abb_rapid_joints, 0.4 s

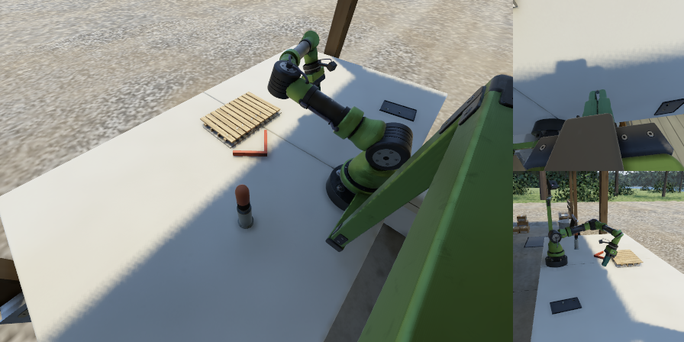R joints -12 77 -86 88 16 112 -115, 314 -264 837, -42 -2 -91, 5 -100 0, 6. Camera 29 445 1297, 40 -44 -80, -74 -67 0
MoveAbsJ [-11.5,76.6,-86.2,87.8,16.2,112.3,-114.6], vmax, fine, tool0;
g_MoveTo 6.1;

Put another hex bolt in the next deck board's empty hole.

MoveAbsJ [-22.7,72.8,-89.0,96.3,32.4,107.2,-113.2], vmax, fine, tool0;
g_MoveTo 0.2;
